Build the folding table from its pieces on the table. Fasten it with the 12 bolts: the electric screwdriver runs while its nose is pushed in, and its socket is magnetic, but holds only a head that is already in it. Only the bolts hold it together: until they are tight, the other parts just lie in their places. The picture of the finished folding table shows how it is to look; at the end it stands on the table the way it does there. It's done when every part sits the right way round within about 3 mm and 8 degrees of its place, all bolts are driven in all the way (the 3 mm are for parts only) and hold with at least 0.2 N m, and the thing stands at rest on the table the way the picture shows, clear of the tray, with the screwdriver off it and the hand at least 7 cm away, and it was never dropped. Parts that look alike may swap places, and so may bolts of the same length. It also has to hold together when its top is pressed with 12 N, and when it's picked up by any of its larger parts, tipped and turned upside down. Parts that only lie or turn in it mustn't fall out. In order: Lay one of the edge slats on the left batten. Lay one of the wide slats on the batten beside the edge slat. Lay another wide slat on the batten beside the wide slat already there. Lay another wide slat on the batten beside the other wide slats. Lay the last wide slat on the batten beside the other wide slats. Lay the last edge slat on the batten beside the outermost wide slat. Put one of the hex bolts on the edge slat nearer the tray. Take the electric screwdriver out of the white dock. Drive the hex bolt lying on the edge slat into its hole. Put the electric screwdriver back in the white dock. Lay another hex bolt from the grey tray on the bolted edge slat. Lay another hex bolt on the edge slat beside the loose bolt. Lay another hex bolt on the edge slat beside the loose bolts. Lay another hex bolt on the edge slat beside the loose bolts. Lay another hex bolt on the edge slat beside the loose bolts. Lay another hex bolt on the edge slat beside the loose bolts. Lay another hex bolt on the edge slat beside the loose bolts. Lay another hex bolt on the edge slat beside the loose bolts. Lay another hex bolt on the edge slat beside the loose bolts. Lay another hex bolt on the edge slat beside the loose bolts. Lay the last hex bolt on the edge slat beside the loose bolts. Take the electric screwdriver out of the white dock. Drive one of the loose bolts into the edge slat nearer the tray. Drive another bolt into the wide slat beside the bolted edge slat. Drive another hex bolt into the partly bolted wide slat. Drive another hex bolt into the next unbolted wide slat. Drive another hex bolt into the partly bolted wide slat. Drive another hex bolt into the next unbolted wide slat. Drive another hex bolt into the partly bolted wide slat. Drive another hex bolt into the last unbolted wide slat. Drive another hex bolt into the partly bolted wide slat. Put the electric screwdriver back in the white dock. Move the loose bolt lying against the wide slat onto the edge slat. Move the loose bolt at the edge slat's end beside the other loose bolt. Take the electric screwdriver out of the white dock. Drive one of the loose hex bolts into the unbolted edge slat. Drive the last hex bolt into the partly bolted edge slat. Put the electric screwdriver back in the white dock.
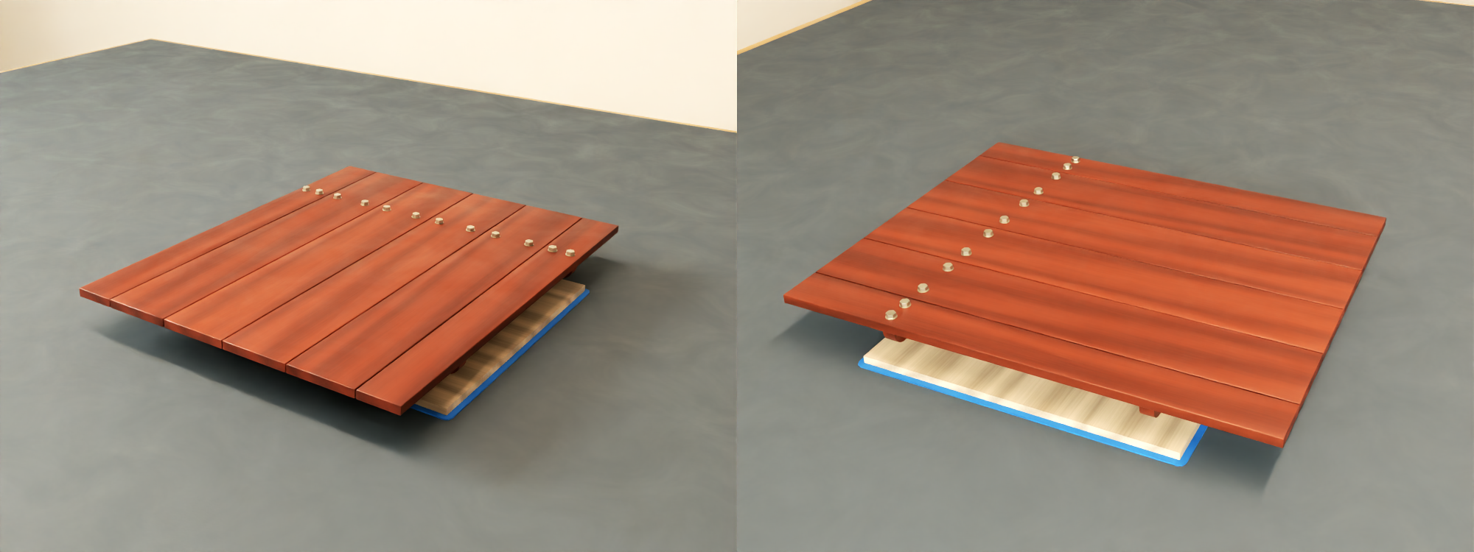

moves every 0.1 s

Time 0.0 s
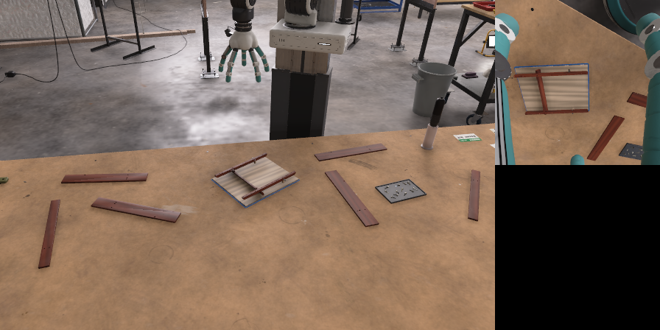C534 R495632593501600500595499469158t500410647i585472647m553573647r447573647l415472647e537509663

R500499501
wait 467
R500499502
hold
hold
Re502506504
hold
R500498501e504510507
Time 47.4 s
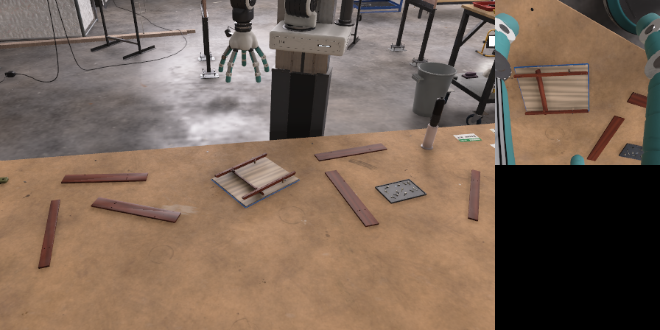C534 R495633593501600500595499469158t500410647i585472647m553573647r447573647l415472647e538510664

Re505512507
Re505515508
Re505514508
Re505515508
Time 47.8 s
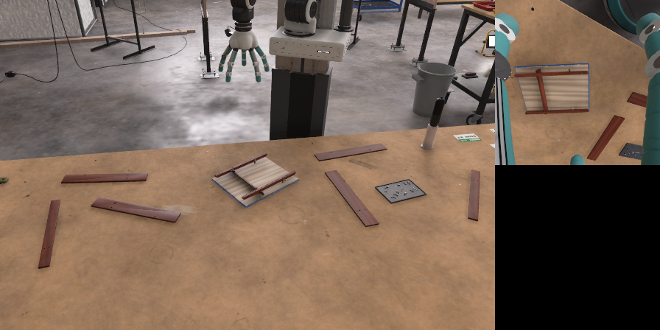C534 R495632593501600500595499469158t500410647i585472647m553573647r447573647l415472647e540516667

Re505517509
Re505518509
Re505519509
Re505519509
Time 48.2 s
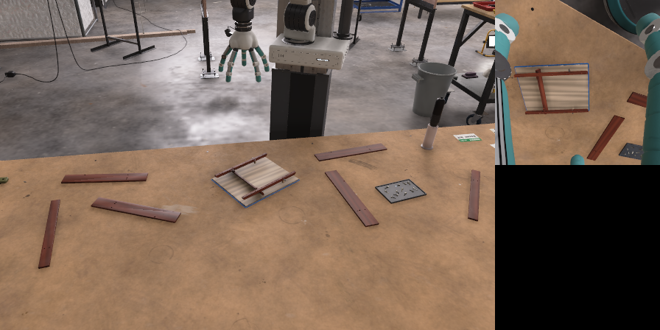C534 R495632593500600499595499469158t500410647i585472647m553573647r447573647l415472647e542524671

Re505520508
Re505520508
Re504520507
Re504520507
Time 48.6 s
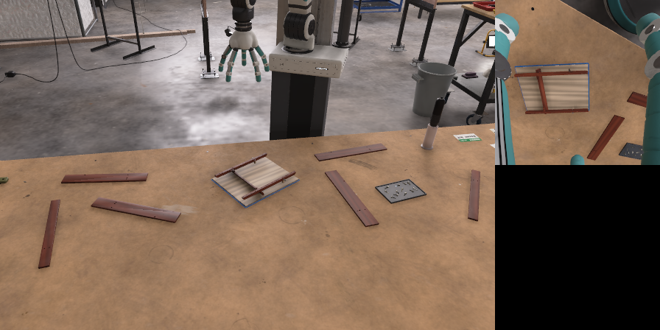C534 R495632593501600499595499469158t500410647i585472647m553573647r447573647l415472647e544532674

Re504519506
Re503518505
Re503517504
Re502516504
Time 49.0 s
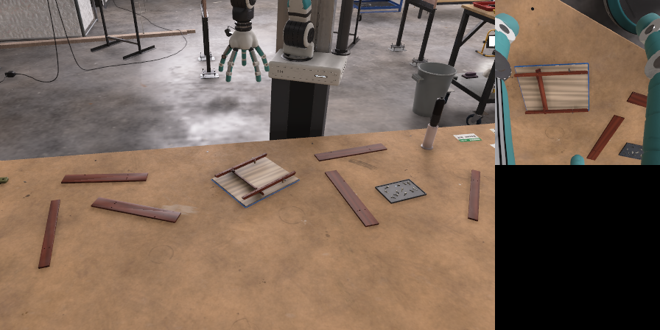C534 R495632593501600499595499469158t500410647i585472647m553573647r447573647l415472647e545540677

R500500502e502514503
Re502511503
hold
Re501507501
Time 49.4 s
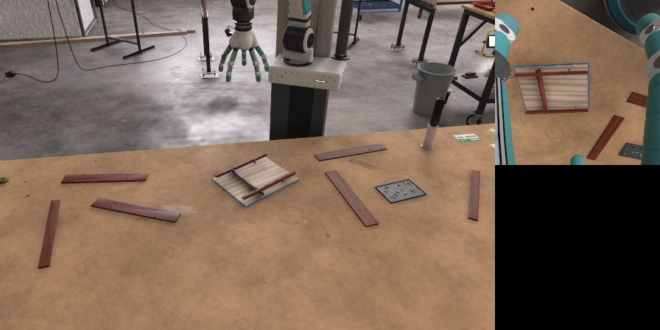C534 R495632593501600500595499469158t500410647i585472647m553573647r447573647l415472647e546545678

R499501501
hold
hold
R500500501
hold
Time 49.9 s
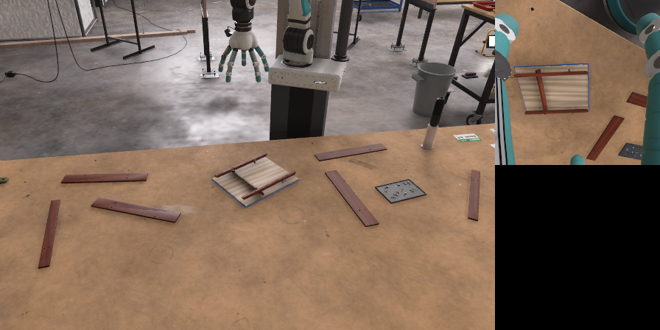C534 R495632593501600500595499469158t500410647i585472647m553573647r447573647l415472647e546546678

hold
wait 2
B500505504
B499514513
B498526523
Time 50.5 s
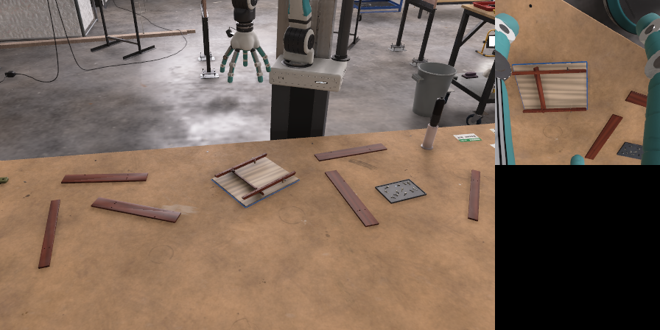C534 R498633592501600500596499470158t500410647i585472647m553573647r447573647l415472647e549546677

B496536533
B495545541
B494552548
B493558553
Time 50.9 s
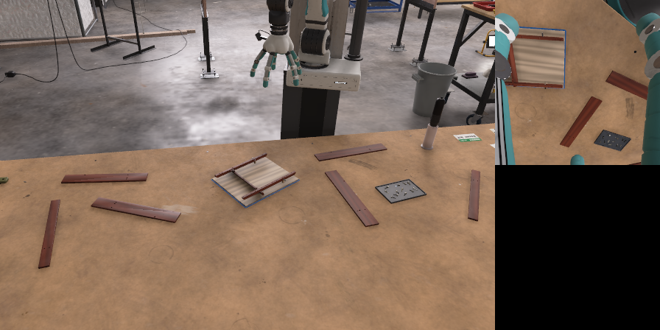C534 R530632582501600500598499482158t500410647i585472647m553573647r447573647l415472647e570546673

R501499501 B493561556
B493562557
B493561556
B493558554
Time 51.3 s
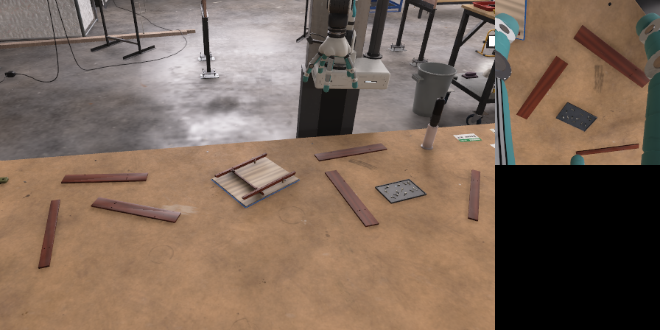C534 R578632574501600500600499498158t500410647i585472647m553573647r447573647l415472647e602546671

B493553549
B495546542
B496538534
B498528526
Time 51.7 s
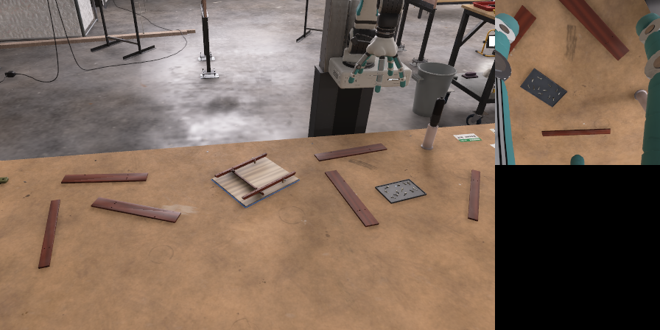C534 R615632574500600500599500511158t500410647i585472647m553573647r447573647l415472647e626546673

B499517516
hold
hold
hold
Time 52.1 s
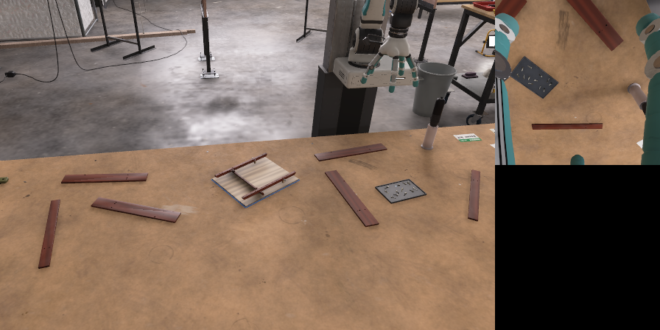C534 R622632575501600500599499514158t500410647i585472647m553573647r447573647l415472647e631546673

hold
hold
hold
hold
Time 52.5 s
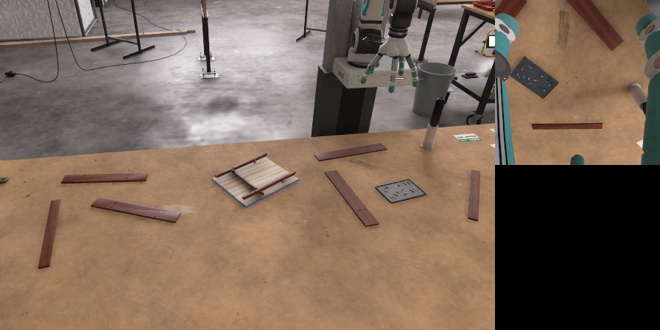C534 R622632575501600500599499514158t500410647i585472647m553573647r447573647l415472647e631546673

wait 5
Ri505499498l495499498
Ri513496493l487496493
Ri519494489l481494489
Ri517494489l483494489
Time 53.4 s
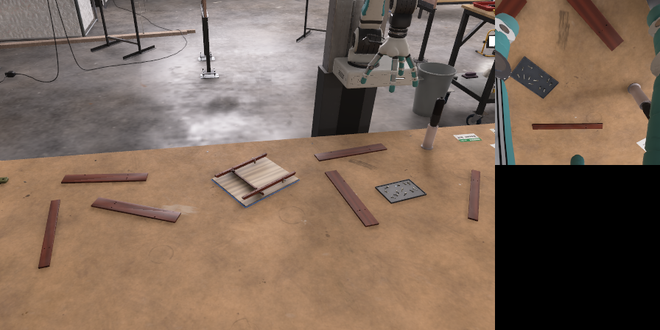C534 R622632575501600500599499514158t500410647i597469641m553573647r447573647l403469641e631546673

Ri512496491l488496491
Ri509497492l491497492
Ri507498494l493498494
Ri504499497l496499497
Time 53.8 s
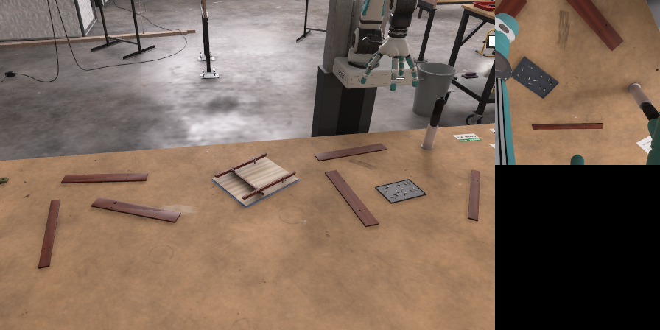C534 R622632575501600500599499514158t500410647i611464630m553573647r447573647l389464630e631546673

hold
hold
R502501500t500503500m498498500r502498500
R507506496500502500500t500505500m497496500r503496500
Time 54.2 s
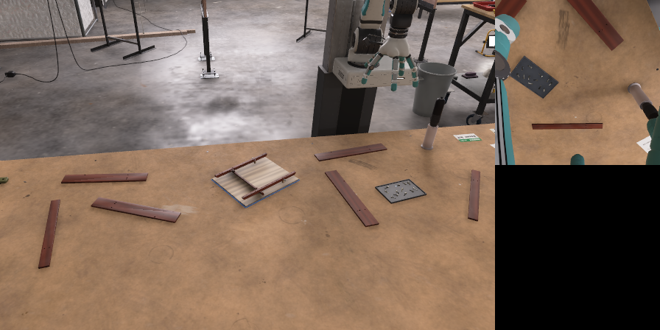C534 R623633574501600500599499513158t500412647i613464629m552571647r448571647l387464629e631546673

R515513491500504500500t500507500m496495500r504495500
R524519484500506500500t500508500m495493500r505493500
R530524479500507500500t500509500m495492500r505492500
R533527477499508500500t500508500m494492500r506492500
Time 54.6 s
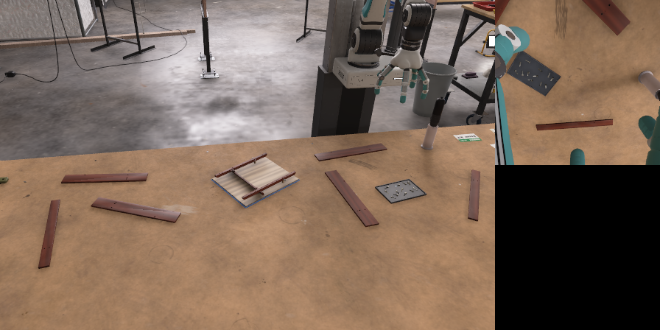C534 R634642567500600501600500504137t500423647i613464629m545562647r455562647l387464629e632548665

R534529477499508499500t500507500m494492500r506492500
R534528476499508499500t500506500m494492500r506492500
R533529475500508500500t500506500m494491500r506491500
R534530477500508500500t500506500m494491500r506491500
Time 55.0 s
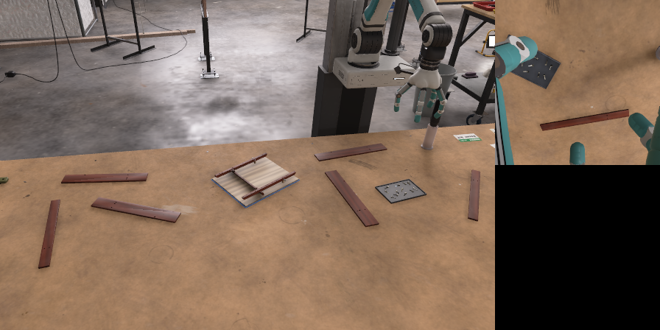C534 R648655556500600501600500492115t500431647i613464629m538552647r462552647l387464629e637553652

R534531478499508499500t500507500m493491500r507491500
R534530479499509499500t500508500m493491500r507491500
R533530478499509499500t500508500m493491500r507491500
R534530477499508500500t500508500m494491500r506491500
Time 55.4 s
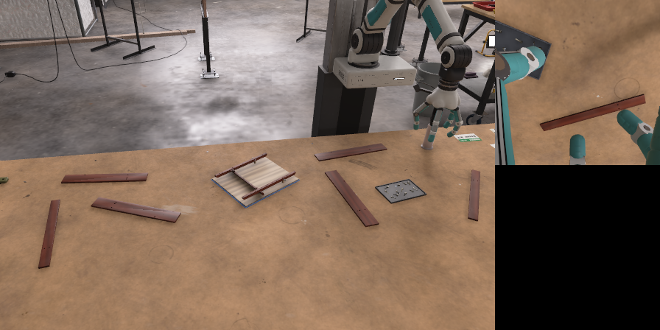C534 R663668547501600501598500479091t500441647i613464629m530541647r470541647l387464629e643562639

R534529477499508500500t500508500m494491500r506491500
R534529477499508499500t500509500m494491500r506491500
R533529477499508499500t500510500m496495500r504495500
R534529478499508499500t500510500m496495500r504495500
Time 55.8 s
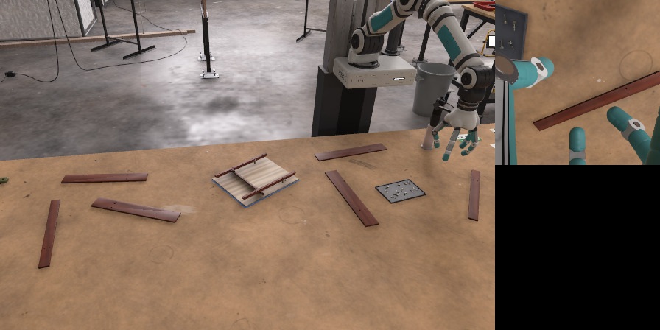C534 R678681537501600500595500468069t500453647i613464629m524532647r476532647l387464629e651574627

R534529478499509500500t500510500m496495500r504495500
R534529477499509500500t500511500m496495500r504495500
R531530477499508499500t500506500
R526532481499506499500t500506500
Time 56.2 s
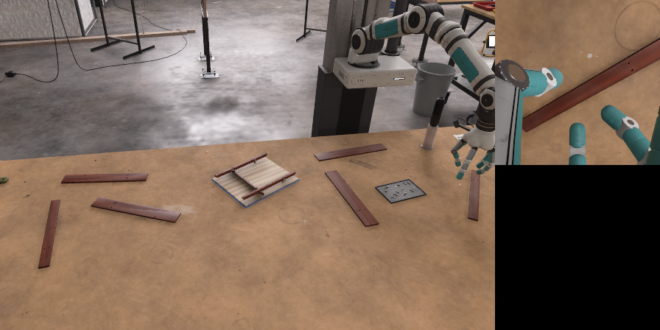C534 R693694527501600500590500456053t500464647i613464629m520527647r480527647l387464629e659591617

R517532487499504499500t500504499i499500501m498497499r502497499l501500501
R508527495i500499500m500500499r500500499l500500499
R500519500t500501500
R498509501m501501500r499501500l499500499
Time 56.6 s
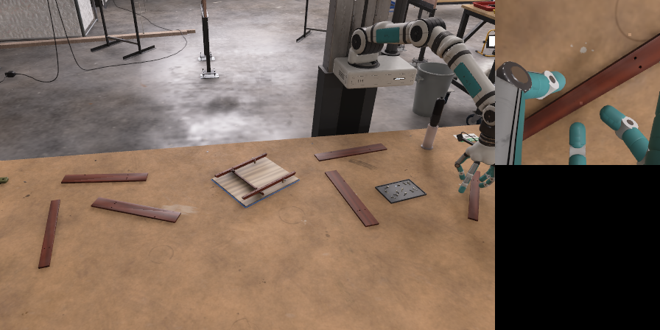C534 R696705525501600500589499454049t500467647i613463629m519526646r481526646l388464629e662602613

R498502501500500500500l499500500
Ri500501500l500500501
Rl501500501
Ri501500499
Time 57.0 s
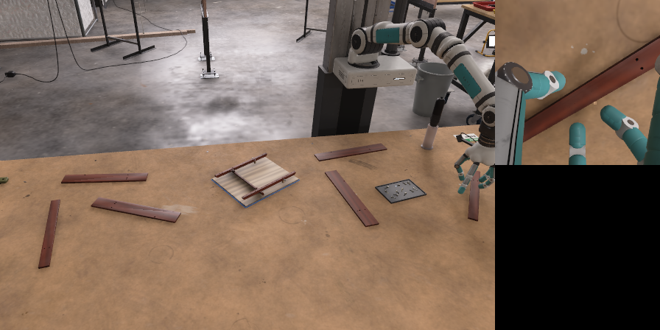C534 R696705525501600500589499454050t500467647i611464631m519527646r481527646l388464630e662603612

Ri503499497
Rl498499498
hold
Ri502499498
hold
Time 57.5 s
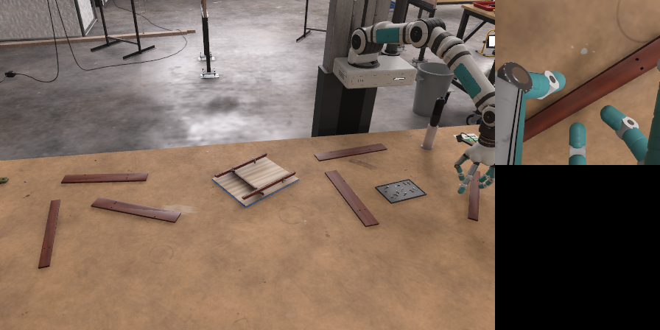C534 R696705525501600500589499454050t500467647i612463630m519527646r481527646l388463630e662603613

R501500500
R504503497
R508507494
R509511493
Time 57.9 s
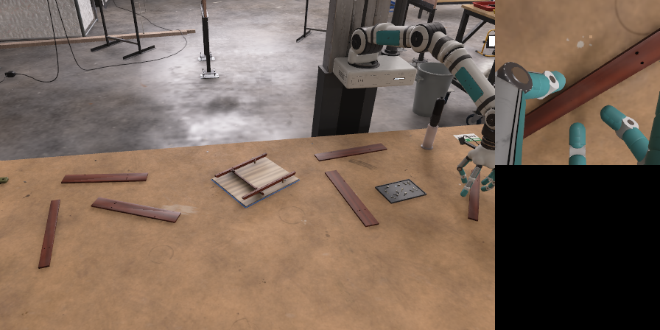C534 R699708523501600500589500454050t500467647i613463629m519527646r481527646l387463629e663607611

R508514494i499500500
R504513496
R500511499i500500499
R499505501i502500498
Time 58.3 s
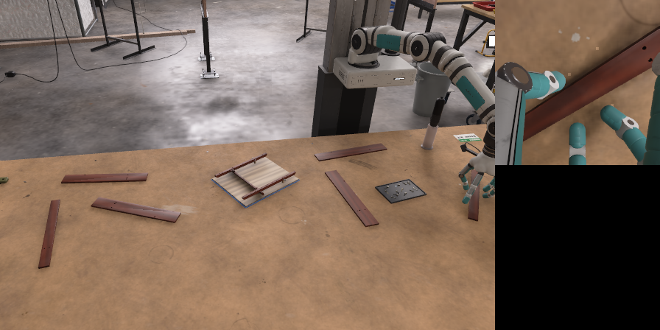C534 R700714521501600500589500454050t500467647i609464632m519527646r481527646l387463629e665615610

Ri502500498
hold
Ri502499498
Ri505498495
R499500501i505498495
R499502501
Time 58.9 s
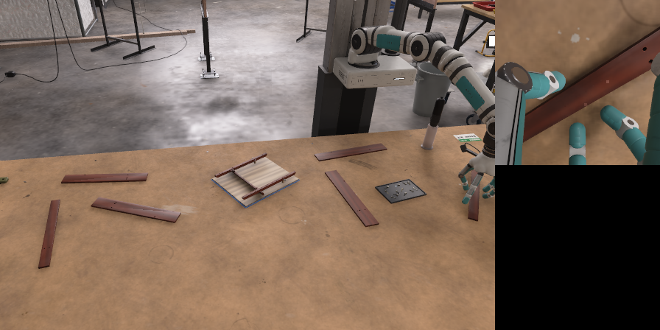C534 R701714521501600500589499454050t500467647i609465633m519527646r481527646l387463629e665615610

R499504501i503499498
R499504501
R498505501i503499497
R499499501
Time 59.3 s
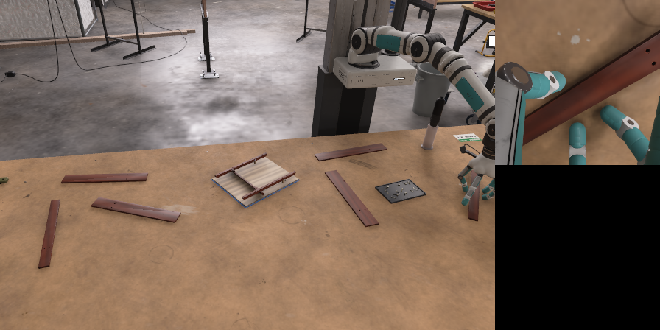C534 R700715521501600500589499454049t500468646i611464631m519527646r481527646l387463629e665616610

Rt500499500
hold
hold
hold
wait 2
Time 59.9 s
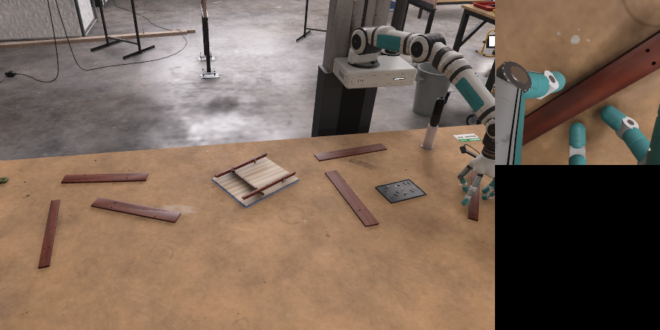C534 R701715521501600500589499454050t500467646i612463630m519527646r481527646l387463629e665616610

R498498501
R498498501500499499500
R498498501t500502500m499498500r502498500
R498498500t500506500m496495500r504495500
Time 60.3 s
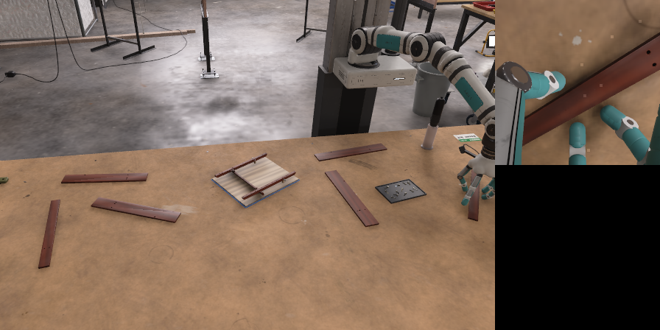C534 R700715521501600500589499455048t500468646i612463630m519526646r481526646l387463629e665615610

Rt500509500m495493500r505493500
R499498501t500511500m494491500r506491500
Rt500511500m493491500r507491500
Rt500509500m495493500r505493500
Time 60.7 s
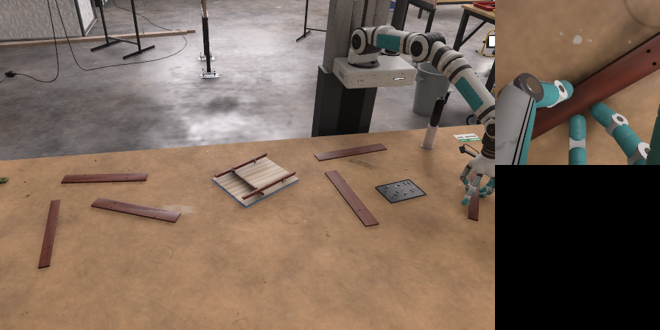C534 R700714521501600500589499455026t500479647i612463630m512517647r488517647l387463629e665615610

Rt500502498i499500501m499499498r501499498l501500501
Rt500503496i495502504m499498497r500498497l503501503
Ri494502505r501498497l505502505
Rt500503498i494502505m499497498l507502506
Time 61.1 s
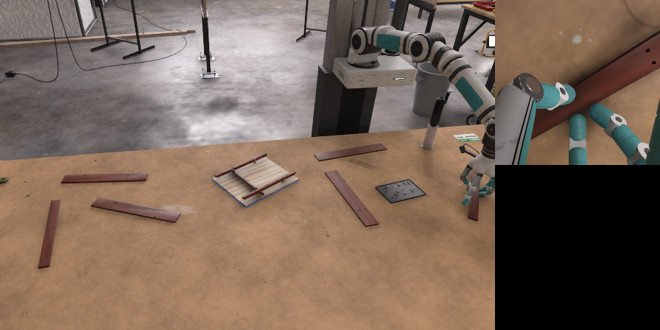C534 R700714521501600500589499455022t500483644i607465634m511516645r489516645l391465633e665615610

Ri494502505m498497498r502497498l507502506
Ri494502505l506502505
Ri494502504l505502504
Ri494502504
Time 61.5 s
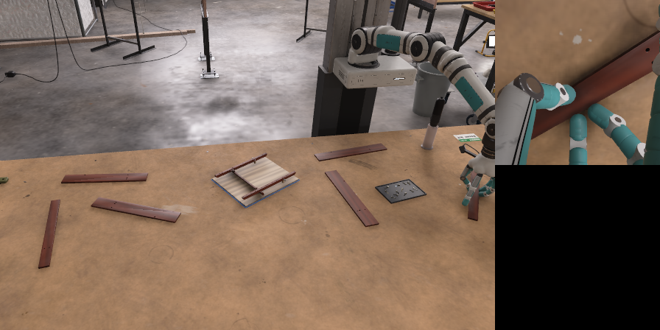C534 R700714521501600500589499455021t500483644i600467639m510516645r489516645l398467639e665615610

Ri494502504l503501502
Ri493502504
hold
Rl502501501
Ri497501501
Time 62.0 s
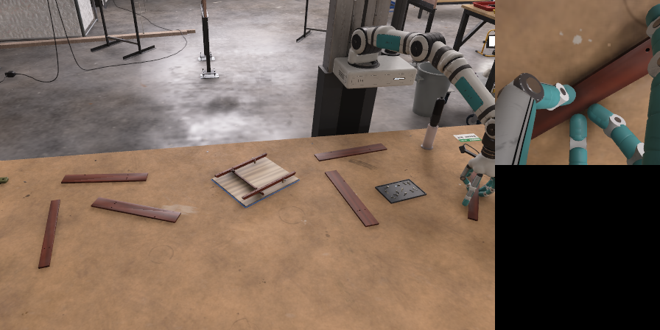C534 R700714521501600500589499455020t500483644i593470644m510516645r490516644l402468641e665615610

Ri497501501l503501502
R499496501i497501501l504501502
R499492500
R499487500
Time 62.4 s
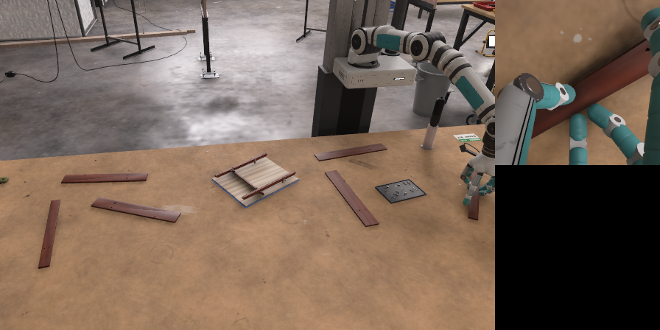C534 R700713521501600500589499455020t500483644i589471645m510516644r490515644l406469643e664614610

R499483500l502501501
R499477501l503501501
R499473502
R499475502l503501501
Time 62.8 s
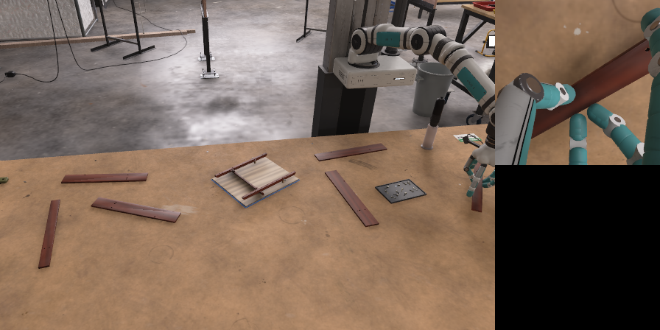C534 R700703521502600500589499455020t500483644i589471645m510516644r490515644l409471644e664609611

R499481501
R499489501
hold
hold
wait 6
